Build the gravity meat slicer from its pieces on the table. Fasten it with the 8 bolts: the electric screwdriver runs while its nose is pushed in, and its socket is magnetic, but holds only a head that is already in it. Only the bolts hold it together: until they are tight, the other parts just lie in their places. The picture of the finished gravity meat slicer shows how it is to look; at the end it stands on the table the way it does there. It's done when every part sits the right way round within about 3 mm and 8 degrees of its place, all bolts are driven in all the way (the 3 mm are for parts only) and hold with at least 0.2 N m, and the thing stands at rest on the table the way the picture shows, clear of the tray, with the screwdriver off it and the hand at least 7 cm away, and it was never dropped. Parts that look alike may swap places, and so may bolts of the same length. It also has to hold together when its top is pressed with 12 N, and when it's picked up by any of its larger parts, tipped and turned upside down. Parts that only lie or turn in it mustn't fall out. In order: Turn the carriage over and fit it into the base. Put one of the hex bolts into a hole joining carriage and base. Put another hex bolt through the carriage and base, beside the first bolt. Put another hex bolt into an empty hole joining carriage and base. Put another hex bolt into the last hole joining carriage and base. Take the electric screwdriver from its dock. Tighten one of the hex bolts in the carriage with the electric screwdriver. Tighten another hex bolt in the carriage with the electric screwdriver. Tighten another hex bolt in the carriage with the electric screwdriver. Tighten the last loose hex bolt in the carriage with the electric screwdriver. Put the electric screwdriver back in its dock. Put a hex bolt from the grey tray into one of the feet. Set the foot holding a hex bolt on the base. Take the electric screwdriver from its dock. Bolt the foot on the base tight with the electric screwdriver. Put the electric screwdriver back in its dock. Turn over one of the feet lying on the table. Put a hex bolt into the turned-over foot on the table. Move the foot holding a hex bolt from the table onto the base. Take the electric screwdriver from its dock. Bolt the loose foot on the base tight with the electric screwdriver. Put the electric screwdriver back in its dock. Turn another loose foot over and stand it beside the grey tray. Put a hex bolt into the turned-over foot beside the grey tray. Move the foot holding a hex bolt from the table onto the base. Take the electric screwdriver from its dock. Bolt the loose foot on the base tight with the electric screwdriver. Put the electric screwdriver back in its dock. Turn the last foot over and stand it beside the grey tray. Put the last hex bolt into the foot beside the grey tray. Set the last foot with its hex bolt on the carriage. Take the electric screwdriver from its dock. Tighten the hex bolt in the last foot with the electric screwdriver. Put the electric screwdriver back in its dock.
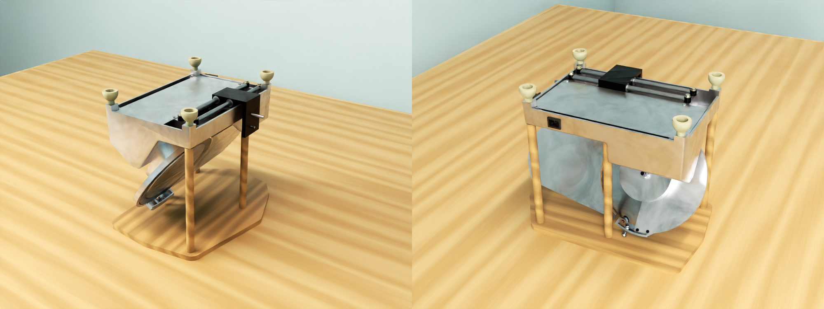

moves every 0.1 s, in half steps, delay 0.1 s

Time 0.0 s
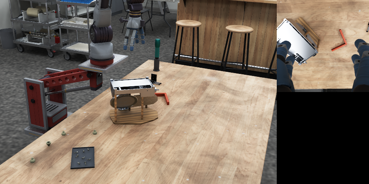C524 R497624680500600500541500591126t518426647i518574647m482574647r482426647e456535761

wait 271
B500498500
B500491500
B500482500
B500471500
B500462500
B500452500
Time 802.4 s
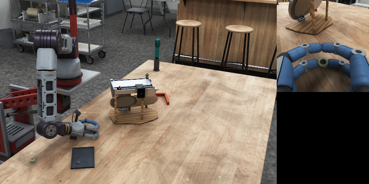C524 R455705597579528555558496419000t518492631i518504631m482516630r482484630e404601601

hold
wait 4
Rt500501499i500498498m500498499r500502499
Rt500494500i500507500m500501500r500499500
Rt500488501i500515500m500505500r500495500
Rt500487500i500517500m500506500r500494500
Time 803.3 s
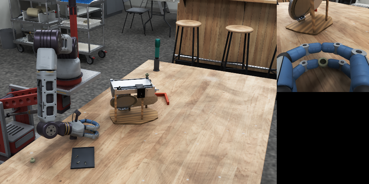C524 R455705597579528555558496419001t518489631i518506630m482517630r482483630e404601601

hold
hold
hold
hold
hold
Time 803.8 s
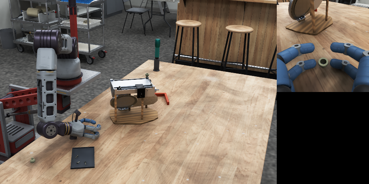C524 R455705597579528555558496419028t518478631i518522631m482522630r482478630e404601601

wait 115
R500498500
R500496500
R500492500
R500486500
R502478500
R502472500
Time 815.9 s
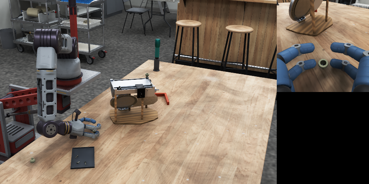C524 R455703597579528555558496419028t518478631i518522631m482522630r482478630e404600602

R500468496498498502500t500503500i500498500m500498500r500502500
R495462488495496508500
R494460477491494513500t500504499i500496499m500496499r500504499
R491458465486492519500i500496499r500504499
R490462451482490525500t500502499m500497499
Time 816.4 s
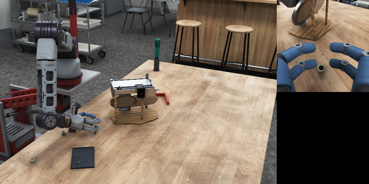C524 R454695595576533555560496420023t518481630i518520630m482520630r482480630e404591605

R487466439476486530500t500502499i500497499m500498499
R483474430471484534500t500499501i500501501m500501501r500499501
R482480424469484536500i500502501
R480488420469486536500
R480496420467484536500
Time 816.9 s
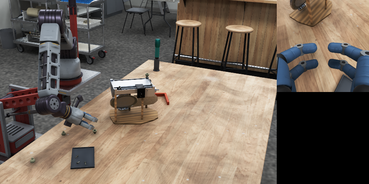C524 R449688577555565552571497429021t518482630i518518630m482519630r482482630e409580612

R480506420465484535500
R484516426463484533500
R485526433463486531500
R486538443464486529500
R490546449466486527500
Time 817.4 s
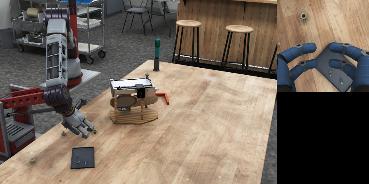C524 R444691559529589536579498439022t518481631i518519630m482519630r482481630e414580612

R493546461470488522500
R496540472474490518500
R495530484483494513500
R499520492489496507500
hold
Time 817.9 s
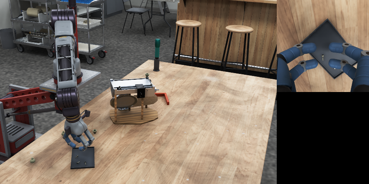C524 R442701549510598515585499447022t518481631i518519630m482519630r482481630e420581612

R500502500
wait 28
Rt500501500i500499500
R500504500t500505500i500496500m500496500r500504500
R500508500500500502500t500506500i500495500r500505500
R500516500i500495500m500495500
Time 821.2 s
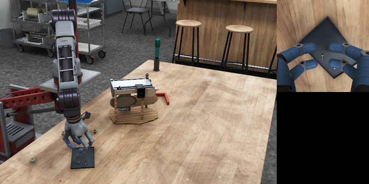C524 R442702549509599514585499448019t518482631i518518630m482519630r482482630e420581612

R500522500t500499500i500499500m500499500r500501500
R498526502t500500499i500497499m500497499r500503499
R498524502t500501498i500496498m500496498r500504498
R498520500t500502499
R500514500t500502500m500497499
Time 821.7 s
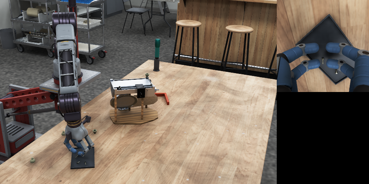C524 R442707549508599514585500448010t518486630i518513630m482513630r482487630e421584611

R500508500t500502500i500498500r500502500
R500506500m500498500
Rt500499501i500502502m500502502r500498502
hold
Rt500499501
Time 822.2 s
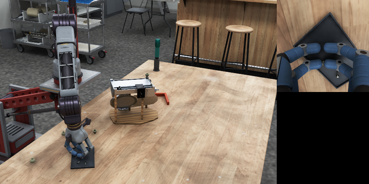C524 R442710549508599514585500448006t518488630i518510630m482511629r482490629e421586610

hold
Ri500501500
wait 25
Rt500502500i500498500m500498500r500502500
Rt500505500i500495500m500495500r500505500
hold
Rt500504500i500495500m500495500r500505500
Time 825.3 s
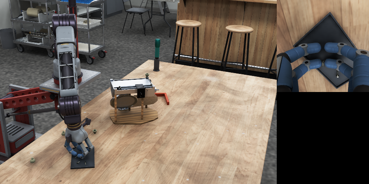C524 R442710549508599513585500448002t518491630i518509631m482509630r482491631e421586610

Rt500504500i500495500m500500501r500501500
Rm500500499r500500499
Rt500500499i500498498m500496498r500504498
Rt500501497i500496496m500494496r500506496
Ri500495496m500493497
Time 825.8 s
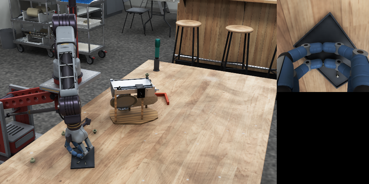C524 R442710549508599513585500448000t518493630i518506630m482509631r482491631e421586610

Rt500503498i500495497m500493496r500507496
Ri500495497m500492496r500508496
Rt500503498i500494496m500491495r500509495
Rt500504498i500493496m500490495r500510495
Rm500490494r500511494
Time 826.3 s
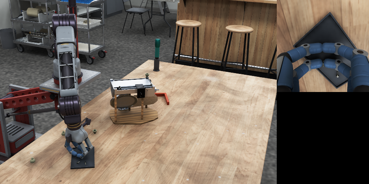C524 R442710549508599513585500448000t518493629i518505629m482509631r482491631e421586610

Rt500504498i500492496m500489494
R500496500r500511493
R500490500
R500480500t500505497i500493495
R500474500
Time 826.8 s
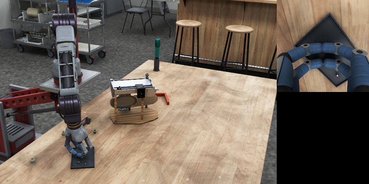C524 R442708549508599513585500448000t518493629i518505629m482509631r482491631e421584611

R500474500
R500482498
R500490498
hold
hold
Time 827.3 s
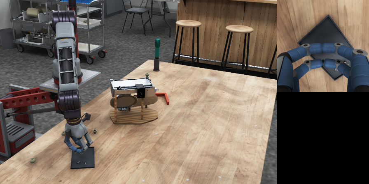C524 R442704549508599513585500448000t518494629i518505629m482509631r482491631e420582612

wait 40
R500498502500502500500
R502498506504502498500
R503496512508504495500
R504496520515506491500
R504494528519508485500
R507494537526508482500
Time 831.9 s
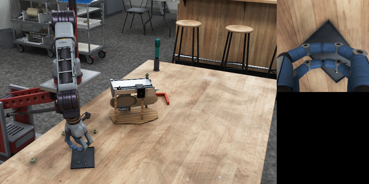C524 R442703551512598518584500445000t518494629i518505629m482509631r482491631e419582612

R509492543530510478500
R510492545532512476500
R508492547532512476500
R508492545530512476500
R508492545530512474500
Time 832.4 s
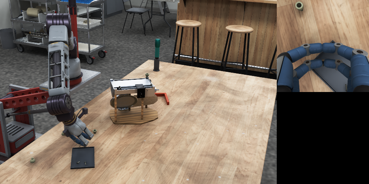C524 R445701563531587539579500438000t518494629i518505629m482509631r482491631e414585609

R510494545530512472500
R508496547530510472500
R510492547528510472500
R510492547528512472500
R510494547528512472500
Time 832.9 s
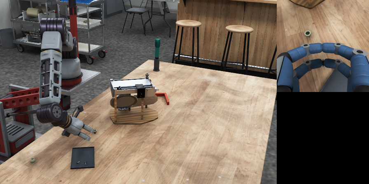C524 R448698576555562556571500430000t518494629i518505629m482509631r482491631e408591606

R508494547526512472500
R508494547526512472500
R510492547526512470500
R512494547524510470500
R510494545522510472500
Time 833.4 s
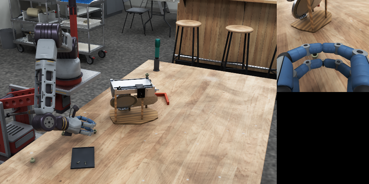C524 R451695587571536560564500423000t518494629i518505629m482509631r482491631e404595603

R507494539518508475500
R506496529514506481500
R505498518511504487500
R503500510507504492500
hold
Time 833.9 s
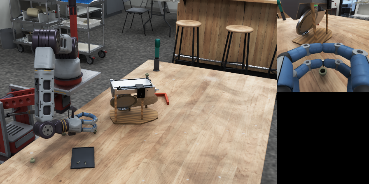C524 R453693595580513559559500419000t518494629i518505629m482509631r482491631e402601601

R500500502
hold
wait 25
R500504500
R500508500
R500514498
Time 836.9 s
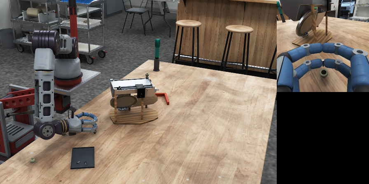C524 R453694596581511558558500419000t518494629i518505629m482509631r482491631e402602601

R498520498
R498520498
R500516500
R500512500
R500508500
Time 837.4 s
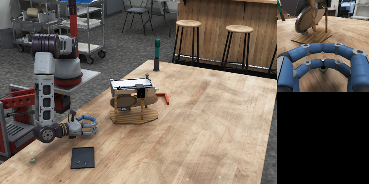C524 R453698596581511558558500419000t518494629i518505629m482509631r482491631e402605600

R500504500
hold
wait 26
R500502500
R500504500
R500506500
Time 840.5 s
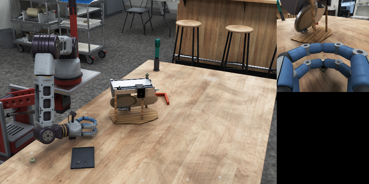C524 R453699596581511558558500419000t518494629i518505629m482509631r482491631e402607599

R500506500498500500500
R500506500
hold
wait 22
Rt500503498i500494497m500491495r500509495
Rt500502499i500496498m500493496r500508496
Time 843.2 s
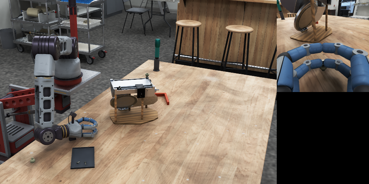C524 R453700596581511558558499419000t518493629i518505629m482509631r482491631e402607599

Ri500497498m500494496r500507496
Rt500501500m500494497r500506497
Ri500498498m500495497r500505497
Ri500498498
Rt500501499i500498499m500496497
Ri500498499r500504497
Rt500497500i500502500m500500498r500501498
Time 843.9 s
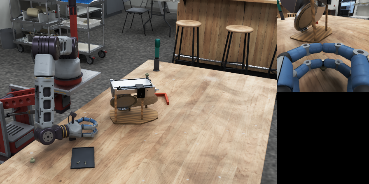C524 R453700596581511558558499419000t518493630i518506630m482509631r482491631e402607599

Rt500490503i500509501m500507500r500493500
Rt500486502i500515501m500512500r500488500
Rt500488502i500514501m500512501r500487501
Rt500493500
Rt500498499
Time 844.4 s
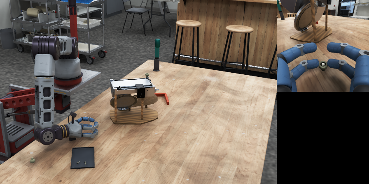C524 R453700596581511558558499419022t518480632i518518631m482518630r482482631e402607599

hold
Rt500500499
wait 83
Rt500501500m500499500r500501500
R500500500498500504500i500499500
R502502500495500508500
R504502502491500515500
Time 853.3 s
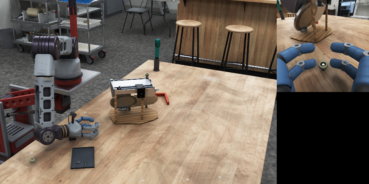C524 R453700596581513558558499419027t518479631i518522631m482521631r482479631e402606599

R508504505486500521500
R508502507482500527500
R508506505480500528500
R506506504482500527500
R508508505486500523500
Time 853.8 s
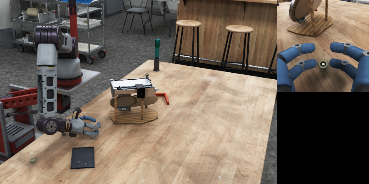C524 R454702597577534555558500419026t518479631i518521631m482521631r482479631e405596603

R506508502491500515500
R502510500493500509500
R500508500
R500506502
hold
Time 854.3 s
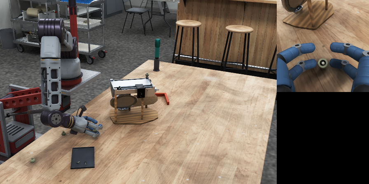C524 R455705597572547551558500419026t518479631i518521631m482521631r482479631e407590606

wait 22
Rr500501500
Rt500503500i500496500m500496500r500504500
Rt500505500i500495500m500495500r500505500
Ri500495500m500495500r500505500
Rt500504500i500495500m500495500r500505500
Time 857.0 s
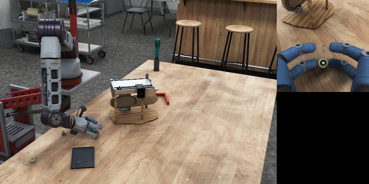C524 R455705597572547551558500419019t518482631i518518631m482518631r482482631e407590606

Rt500503500i500495500m500499500r500501500
Rt500503500i500495500m500500499r500500499
Rt500503500i500495500m500500499r500500499
Rt500504500i500495500
Rt500504500i500495500
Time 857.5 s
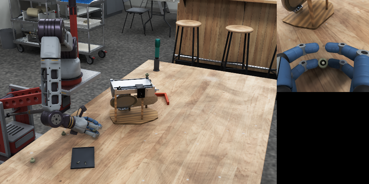C524 R455705597572547551558500419008t518487631i518511631m482517631r482483631e407590606

Rt500504500i500495500
Rt500503500i500495500
Rt500503500i500497500
Rt500503500
Rt500504500
Rt500500499m500499499r500501499
